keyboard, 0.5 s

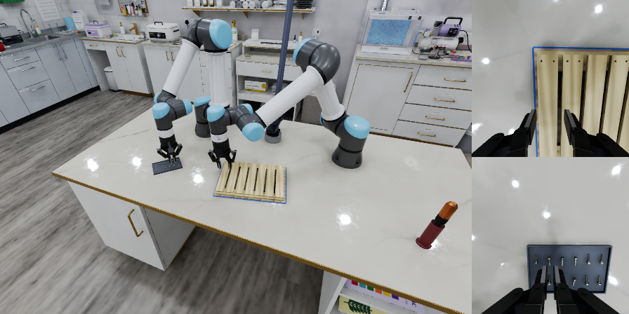R -350 755 1001, 0 100 0, -93 0 -36, 9. L -74 732 914, 8 100 -2, 98 -8 -16, 42. Camera 805, -2 60 80, 100 3 0

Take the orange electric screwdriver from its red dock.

L> d59 r39 s32 e1 j1
